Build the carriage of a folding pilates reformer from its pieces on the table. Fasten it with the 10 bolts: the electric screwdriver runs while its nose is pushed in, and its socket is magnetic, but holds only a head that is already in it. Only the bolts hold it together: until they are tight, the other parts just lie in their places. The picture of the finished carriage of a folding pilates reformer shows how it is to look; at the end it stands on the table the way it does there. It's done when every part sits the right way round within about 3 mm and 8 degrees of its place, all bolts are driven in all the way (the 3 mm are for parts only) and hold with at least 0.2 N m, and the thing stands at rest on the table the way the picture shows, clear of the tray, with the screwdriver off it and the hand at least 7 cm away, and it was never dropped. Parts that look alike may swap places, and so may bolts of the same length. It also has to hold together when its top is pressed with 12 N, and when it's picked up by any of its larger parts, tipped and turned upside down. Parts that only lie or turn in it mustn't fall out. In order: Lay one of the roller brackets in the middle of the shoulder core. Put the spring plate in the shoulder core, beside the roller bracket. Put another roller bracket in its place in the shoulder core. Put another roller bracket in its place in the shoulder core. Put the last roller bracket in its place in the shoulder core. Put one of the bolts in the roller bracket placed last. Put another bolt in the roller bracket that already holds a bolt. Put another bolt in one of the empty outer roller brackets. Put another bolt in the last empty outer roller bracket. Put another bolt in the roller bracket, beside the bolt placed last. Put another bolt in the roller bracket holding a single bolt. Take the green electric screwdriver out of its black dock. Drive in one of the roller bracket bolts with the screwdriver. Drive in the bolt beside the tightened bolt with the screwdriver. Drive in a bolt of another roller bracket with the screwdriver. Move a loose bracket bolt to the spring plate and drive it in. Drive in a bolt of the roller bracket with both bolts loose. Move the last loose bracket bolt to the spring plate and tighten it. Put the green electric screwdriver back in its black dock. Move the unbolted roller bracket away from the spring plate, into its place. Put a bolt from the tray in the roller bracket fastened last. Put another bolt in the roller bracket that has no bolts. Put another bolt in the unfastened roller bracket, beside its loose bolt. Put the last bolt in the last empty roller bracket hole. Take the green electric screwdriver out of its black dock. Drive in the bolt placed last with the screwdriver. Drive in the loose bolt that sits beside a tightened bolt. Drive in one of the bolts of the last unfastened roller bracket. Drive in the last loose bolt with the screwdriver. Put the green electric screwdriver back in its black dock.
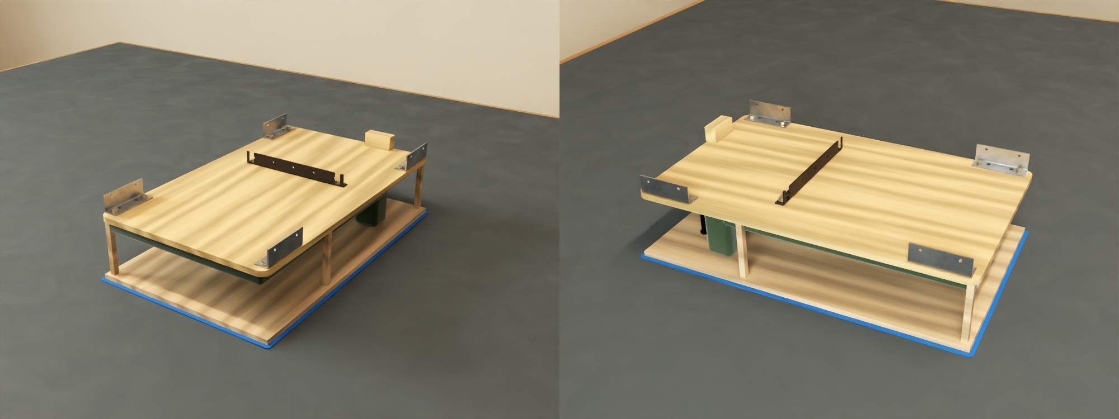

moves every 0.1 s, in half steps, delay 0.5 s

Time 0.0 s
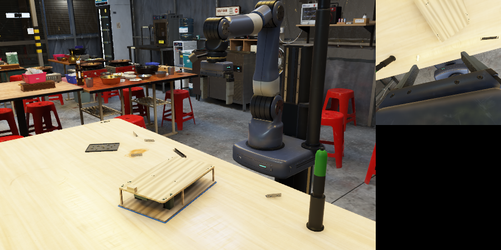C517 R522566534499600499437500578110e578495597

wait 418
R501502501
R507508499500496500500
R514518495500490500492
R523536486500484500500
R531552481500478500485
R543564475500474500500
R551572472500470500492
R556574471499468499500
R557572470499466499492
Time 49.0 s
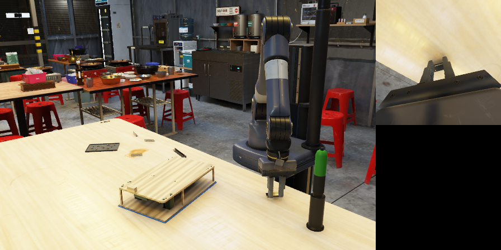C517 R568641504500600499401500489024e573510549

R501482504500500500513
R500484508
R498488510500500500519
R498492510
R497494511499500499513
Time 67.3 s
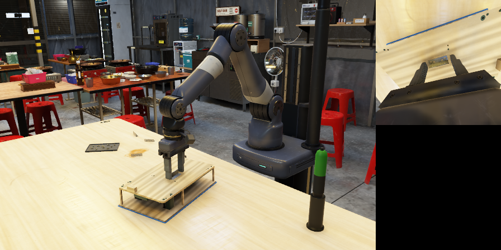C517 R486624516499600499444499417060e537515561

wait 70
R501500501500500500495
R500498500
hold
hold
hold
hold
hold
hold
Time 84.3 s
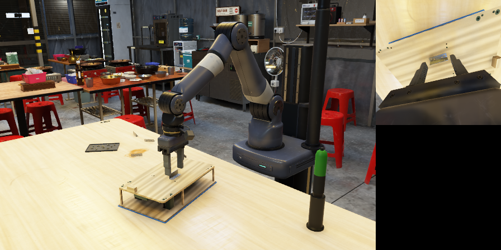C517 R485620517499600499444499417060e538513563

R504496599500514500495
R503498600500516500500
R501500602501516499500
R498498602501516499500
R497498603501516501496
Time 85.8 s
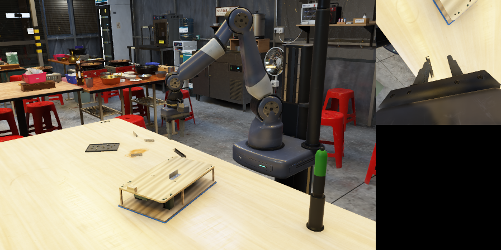C517 R485615592499600499416499446047e548501596

R504562513
R503564503
R501552499501500499495
R501536499
R500520500
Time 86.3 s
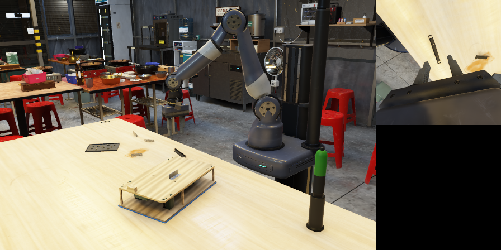C517 R484620611499600500411499454047e545502602

R503510500
hold
hold
R500500500
hold
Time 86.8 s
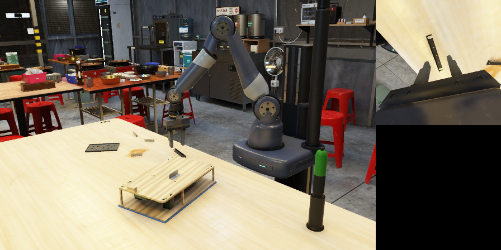C517 R485634611500600500411500455045e534507604

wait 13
R500500500500500500495
R500506497
R499512496500500500487
R497518494
R496520496
R497518497
R500512497
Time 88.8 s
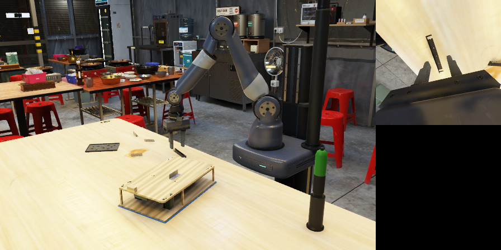C517 R485635611500600500411500455040e533508604

R499506499
R500504500
hold
hold
hold
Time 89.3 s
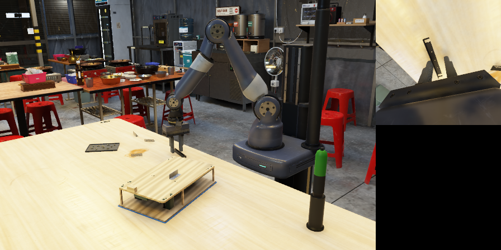C517 R484640610500600500411500455031e529510604

hold
hold
hold
hold
hold
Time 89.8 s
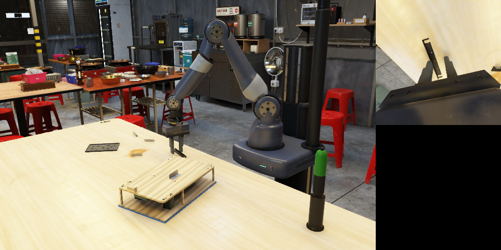C517 R484641610500600500411500455031e529511604

R503502500
R503504500
R506504500
R507504502
R508504503
R507504504499500501492
R507504504
R507502504501500501482
R508502503
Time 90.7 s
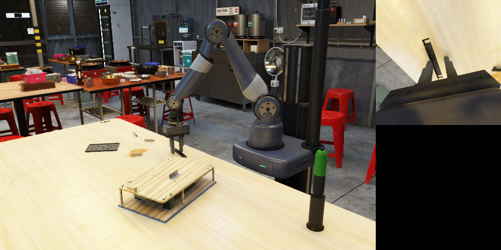C517 R484641610500600500411500455031e529511604

R511500503500500500494
R508500503
R506500503
hold
R503498500
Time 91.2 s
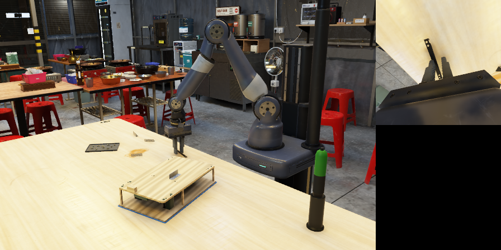C517 R486642611499600500411499454014e529511605

hold
hold
hold
hold
hold
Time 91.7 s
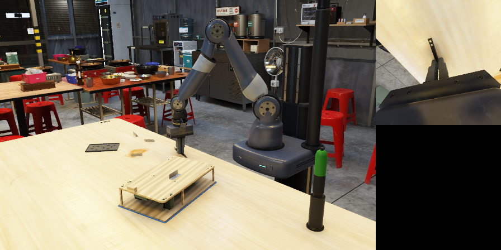C517 R488642612499600500411499454006e530510605

R500500500500500500497
hold
hold
hold
hold
hold
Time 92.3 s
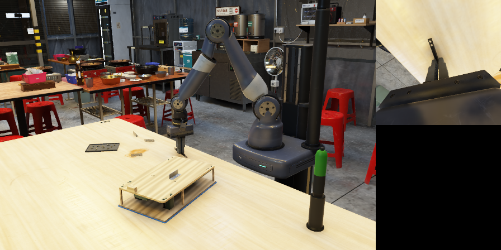C517 R488642612499600500411499454005e530510605

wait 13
R500496500
R500490497
R500478497
R501460499
R500444500
R501432501
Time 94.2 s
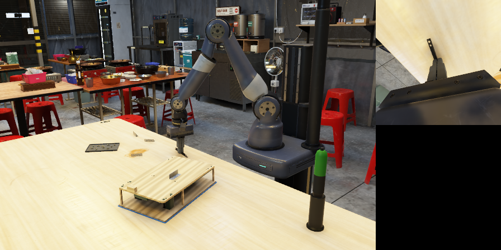C517 R488642612499600500411499454000e530510605

R501428499500504500500
R500434492500508500500
R496446482500516500500
R493462467499528499500
R492478452499540499500
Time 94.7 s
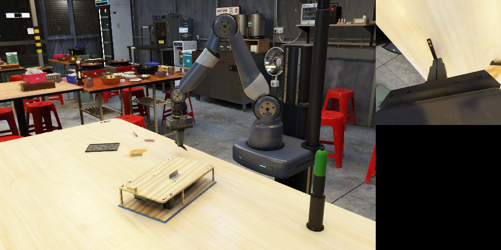C517 R488630612499600500411499454000e540505604

R491490439500548500500
R493496429500554500500
R497498425500558500500
R498500426500556500500
R498502429499556499500
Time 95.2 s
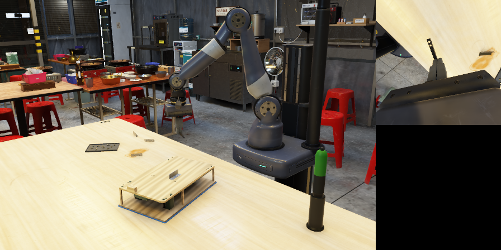C517 R487617604499600500403499475000e549501600

R497502431499556499500
R494500431499558501500
R495500432499558501500
R497498433500556500500
R497498433500556500500
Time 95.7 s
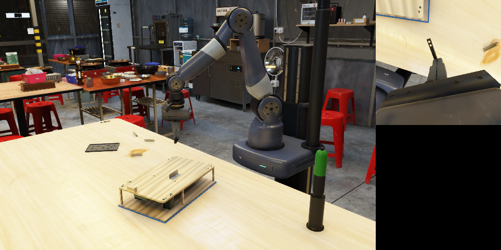C517 R486617586499600500402499522000e548501595

R494500433499556501500
R494500433497556500500
R493498432499556499500
R494498433500556500500
R494498431500558500500
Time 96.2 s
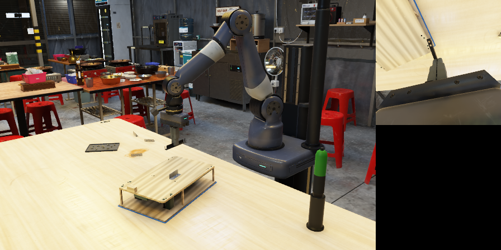C517 R484617565499600500432499573000e545503586

R494498431500558500500
R495498429499558501500
R497498431499556501500
R497496431500556500500
R494498433500554500500
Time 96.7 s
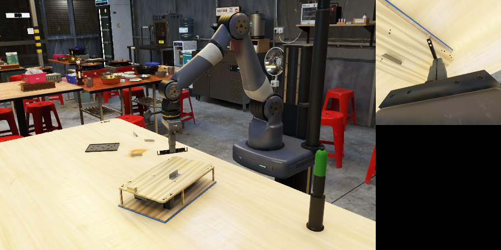C517 R482617546499600500479500598000e541506578

R492502438499552501500
R495506449497544500500
R498508463497530500500
R497508480500518500500
R499508493
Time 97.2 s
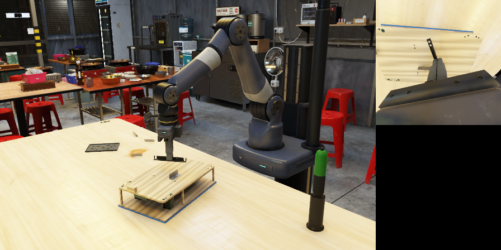C517 R481616528499600501527500596000e538510570

R500508500
hold
R503500503
hold
hold
